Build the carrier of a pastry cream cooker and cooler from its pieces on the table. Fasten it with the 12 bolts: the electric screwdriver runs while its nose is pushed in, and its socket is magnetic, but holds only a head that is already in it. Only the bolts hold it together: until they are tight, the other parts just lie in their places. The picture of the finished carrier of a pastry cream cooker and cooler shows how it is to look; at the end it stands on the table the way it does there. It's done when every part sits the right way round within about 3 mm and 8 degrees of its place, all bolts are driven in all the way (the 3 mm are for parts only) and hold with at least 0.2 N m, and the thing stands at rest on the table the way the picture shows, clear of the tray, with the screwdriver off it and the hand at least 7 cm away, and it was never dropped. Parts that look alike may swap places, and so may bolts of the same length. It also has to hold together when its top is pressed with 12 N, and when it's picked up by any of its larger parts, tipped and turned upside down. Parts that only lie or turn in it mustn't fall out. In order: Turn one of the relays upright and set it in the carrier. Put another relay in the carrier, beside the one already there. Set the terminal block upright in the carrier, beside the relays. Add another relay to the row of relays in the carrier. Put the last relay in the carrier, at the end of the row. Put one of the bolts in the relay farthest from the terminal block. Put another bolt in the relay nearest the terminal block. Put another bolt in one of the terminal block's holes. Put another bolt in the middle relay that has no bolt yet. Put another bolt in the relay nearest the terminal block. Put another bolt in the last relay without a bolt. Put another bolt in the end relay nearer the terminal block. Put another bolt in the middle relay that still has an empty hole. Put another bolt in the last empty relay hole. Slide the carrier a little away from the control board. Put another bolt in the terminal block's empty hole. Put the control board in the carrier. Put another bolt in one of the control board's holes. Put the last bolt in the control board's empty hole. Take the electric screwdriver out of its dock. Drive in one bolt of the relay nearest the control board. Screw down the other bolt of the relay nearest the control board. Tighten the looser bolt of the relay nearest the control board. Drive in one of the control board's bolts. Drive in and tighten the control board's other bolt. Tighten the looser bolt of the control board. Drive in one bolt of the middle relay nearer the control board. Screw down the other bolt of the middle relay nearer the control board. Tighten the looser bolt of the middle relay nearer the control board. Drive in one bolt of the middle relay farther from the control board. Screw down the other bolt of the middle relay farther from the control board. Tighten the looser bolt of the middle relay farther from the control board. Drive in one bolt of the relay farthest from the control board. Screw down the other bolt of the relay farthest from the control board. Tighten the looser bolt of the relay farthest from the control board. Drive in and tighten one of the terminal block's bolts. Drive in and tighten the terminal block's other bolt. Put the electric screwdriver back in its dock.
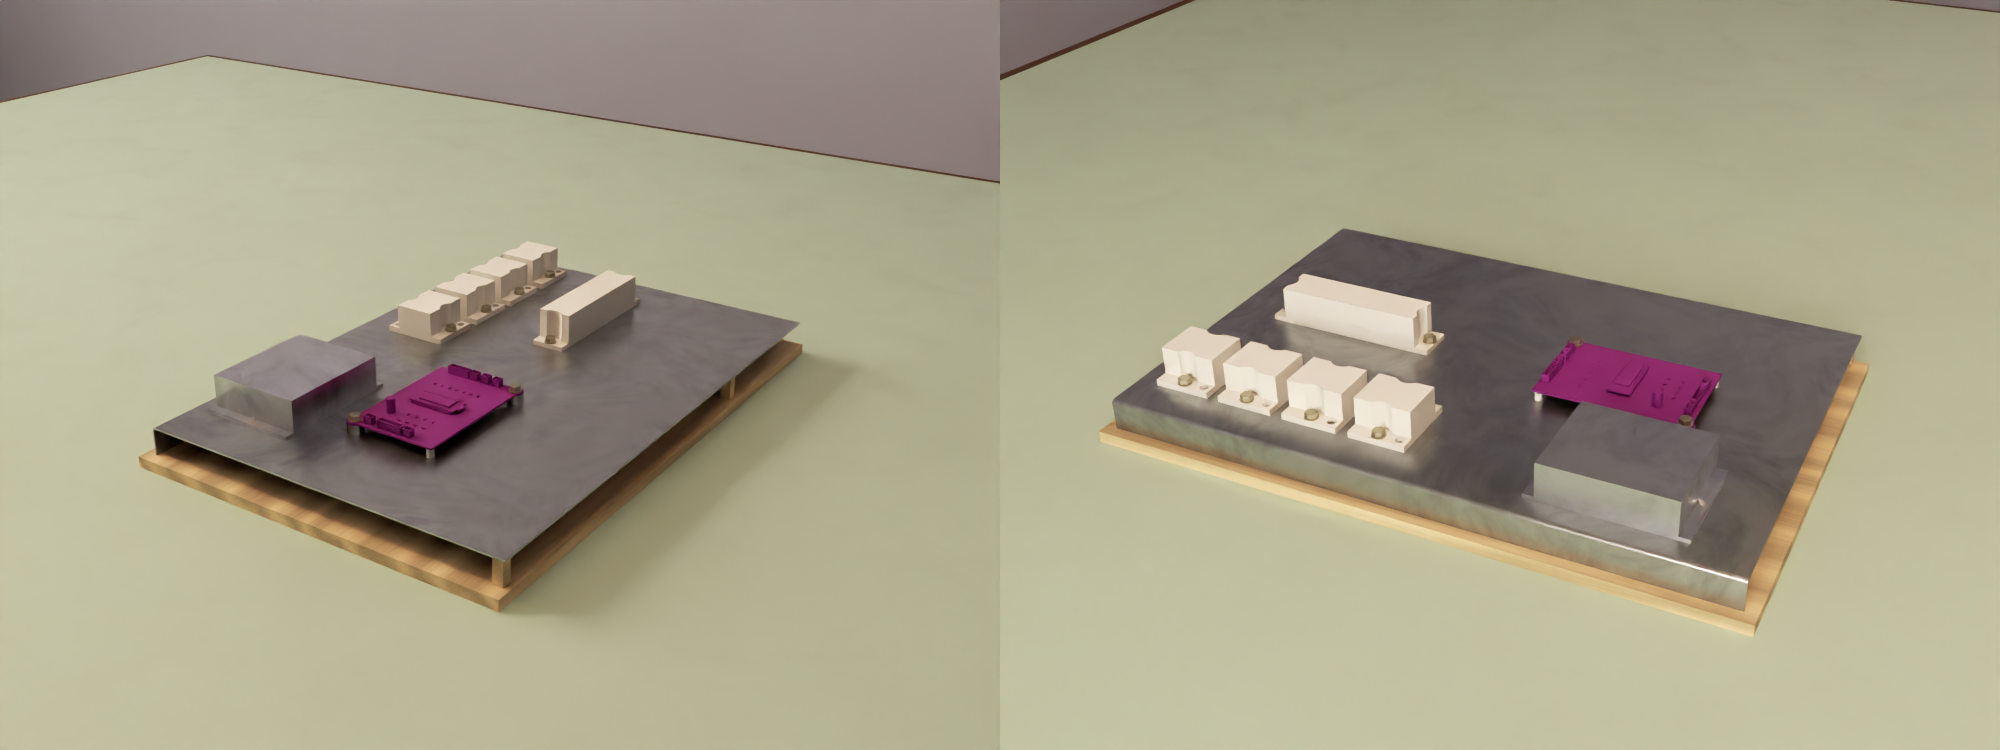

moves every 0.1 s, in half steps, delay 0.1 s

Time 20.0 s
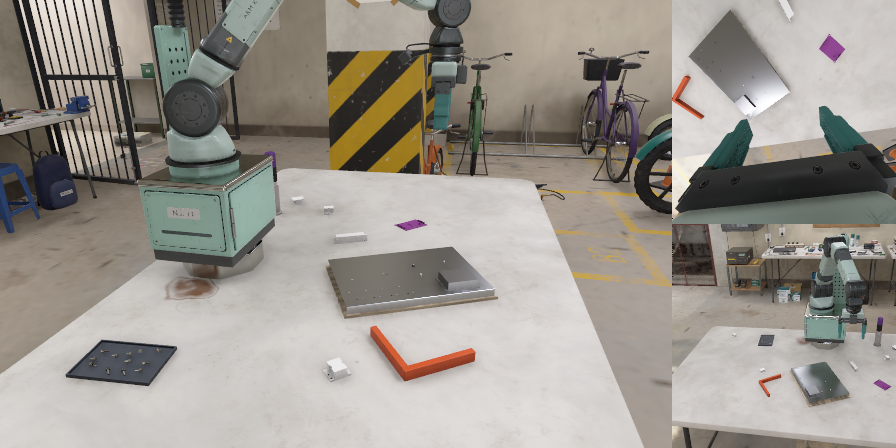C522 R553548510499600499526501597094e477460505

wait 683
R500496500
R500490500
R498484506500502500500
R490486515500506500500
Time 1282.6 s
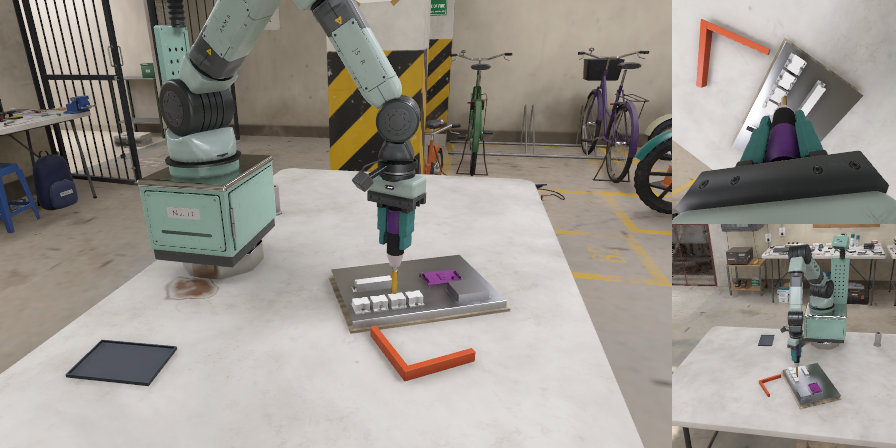C522 R521592449500600500421500561033e473468462

hold
hold
hold
R500508500
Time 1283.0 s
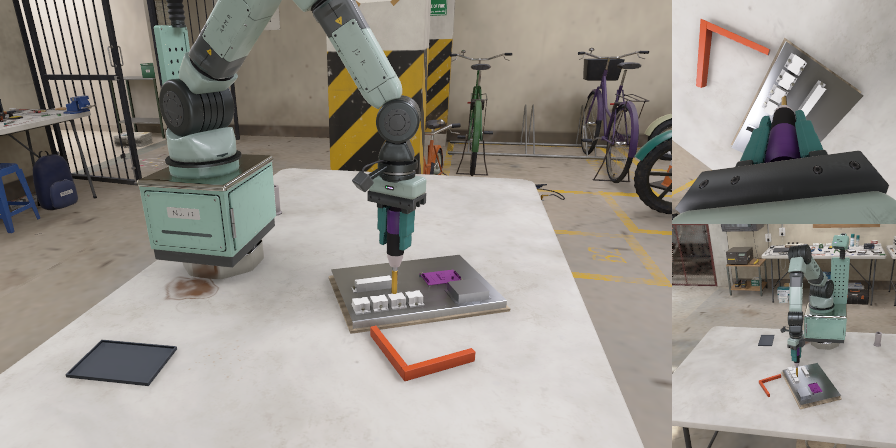C522 R521592449499600500421500561033e473469462

hold
hold
hold
hold
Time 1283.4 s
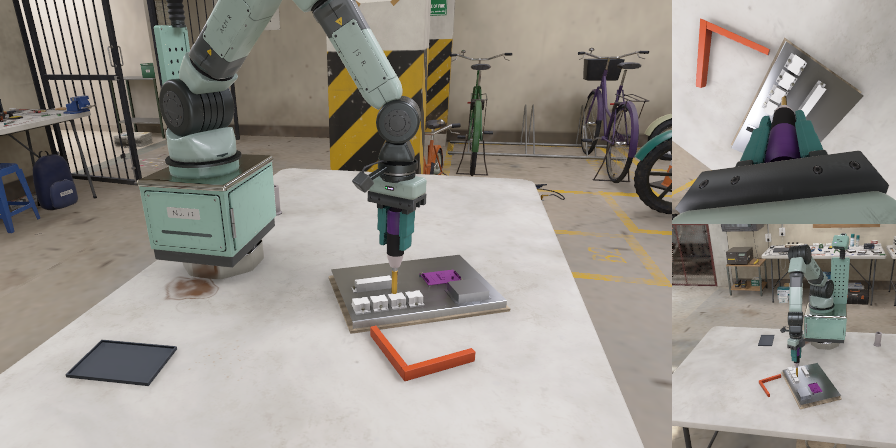C522 R521592449499600500421500561033e473469462

hold
hold
hold
hold
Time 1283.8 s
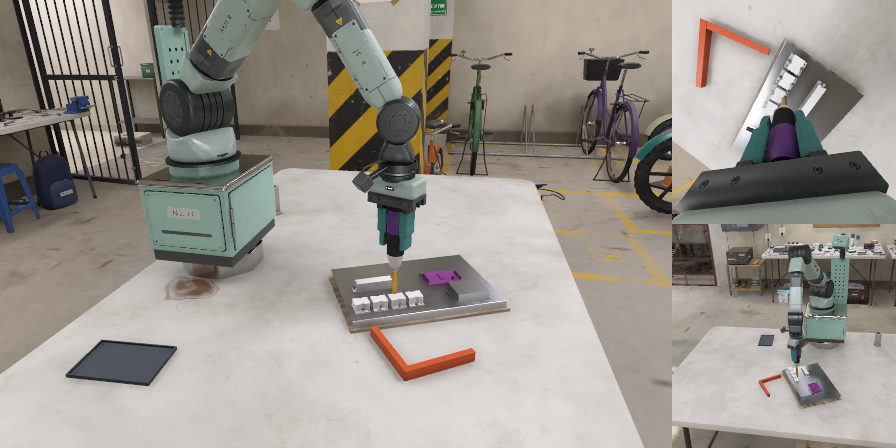C522 R521592449499600500421500561033e473469462

hold
hold
hold
hold
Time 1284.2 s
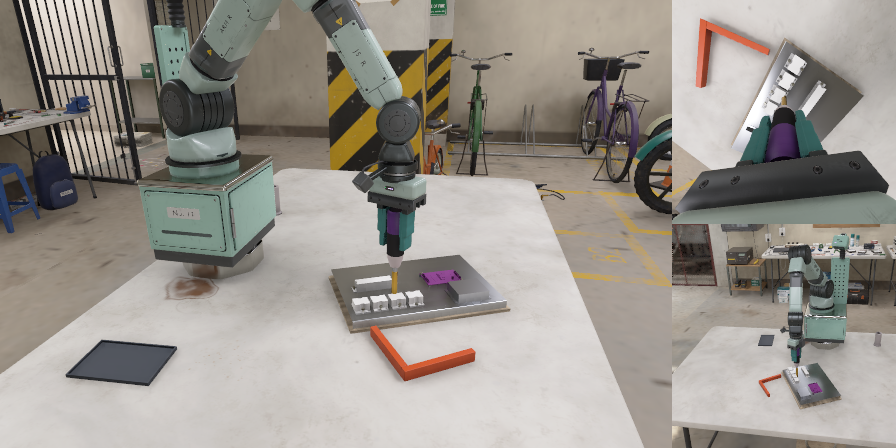C522 R521592449499600500421500561033e473469462

hold
hold
hold
hold
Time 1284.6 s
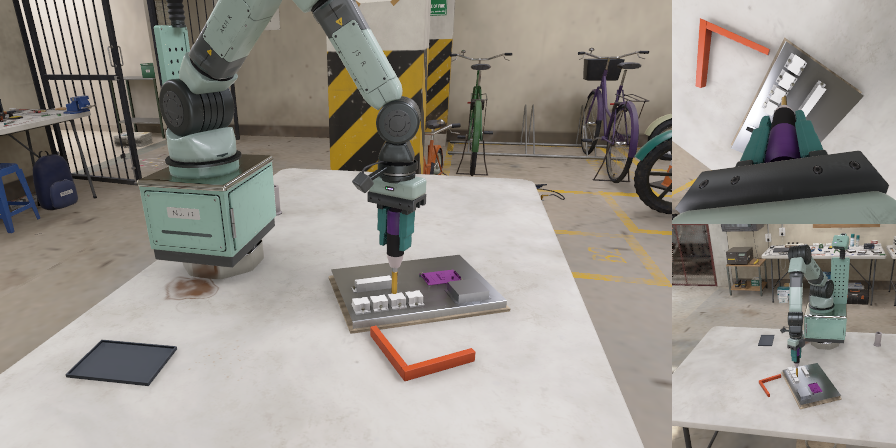C522 R521592449499600500421500561033e473469462

hold
hold
hold
hold
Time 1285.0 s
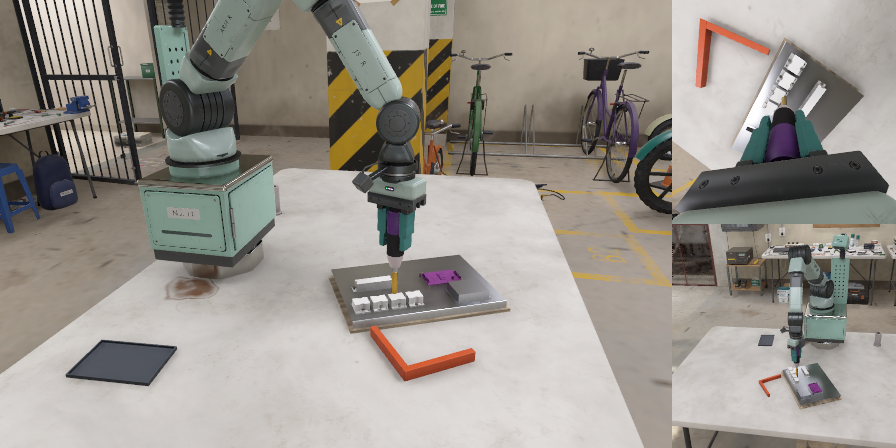C522 R521592449499600500421500561033e473469462

hold
hold
hold
hold
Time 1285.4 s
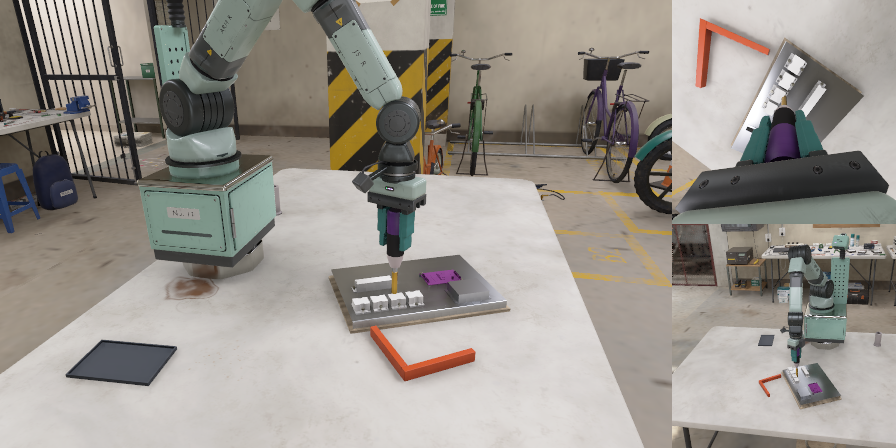C522 R521592449499600500421500561033e473469462

hold
hold
hold
hold
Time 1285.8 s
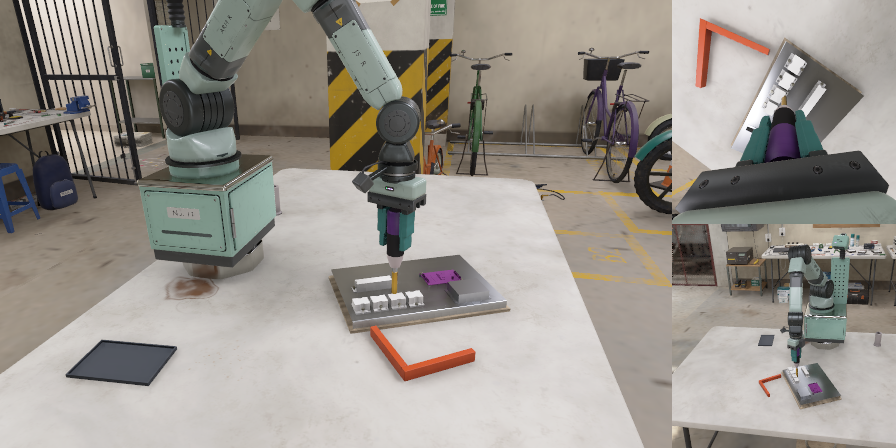C522 R521592449499600500421500561033e473469462

hold
hold
hold
hold
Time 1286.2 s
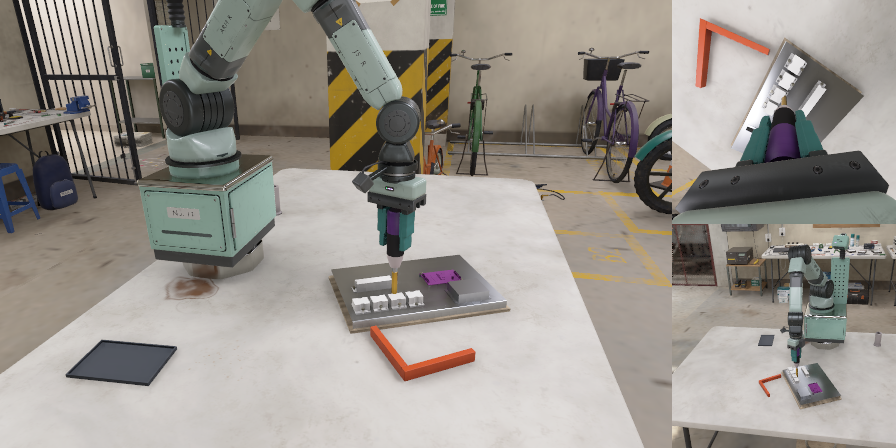C522 R521592449499600500421500561033e473469462

hold
hold
hold
hold
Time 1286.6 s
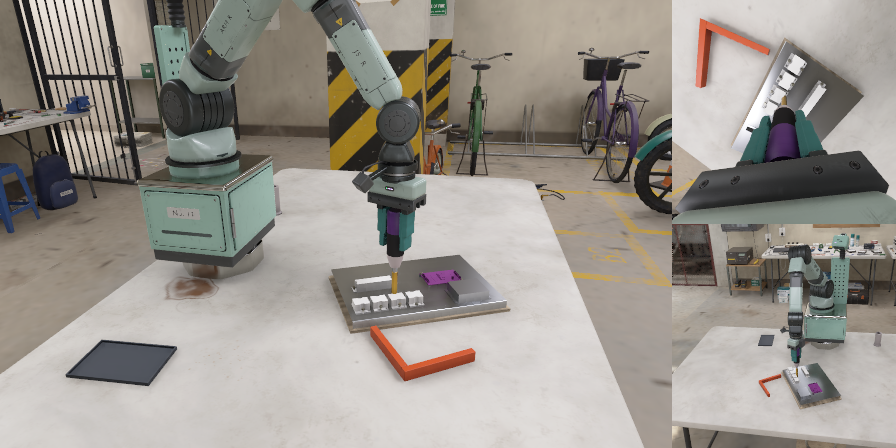C522 R521592449499600500421500561033e473469462

hold
hold
hold
hold
hold
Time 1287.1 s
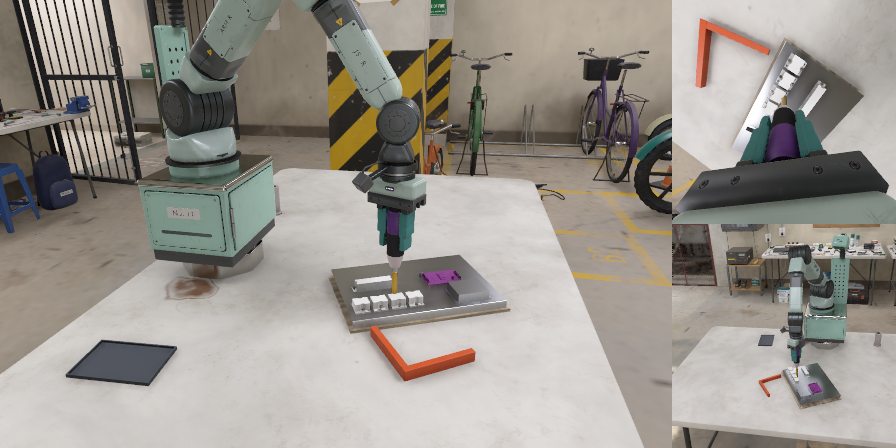C522 R521592449499600500421500561033e473469462

hold
hold
hold
hold
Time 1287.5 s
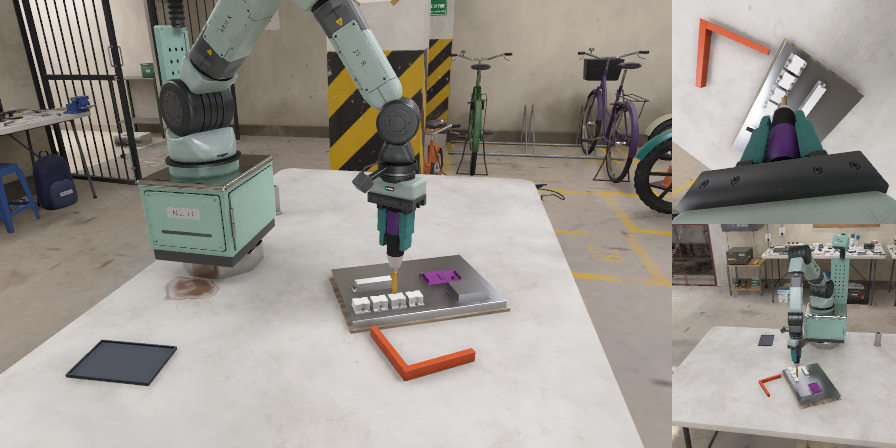C522 R521592449499600500421500561033e473469462

hold
hold
hold
hold
